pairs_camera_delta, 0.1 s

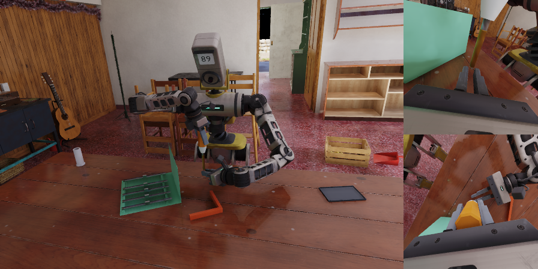R 6 25 1100, 29 84 47, 51 28 -82, 33. L 19 169 1145, -65 0 76, 73 -30 62, 14. Base. Camera 1417, -6 -93 -37

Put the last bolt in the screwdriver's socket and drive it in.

R: position x=+0 y=-12 z=-9 rotation rx=+0.0 ry=+0.5 rz=+0.2 grip=-10 | L: position x=+6 y=+0 z=-7 rotation rx=-0.5 ry=+0.2 rz=-0.5
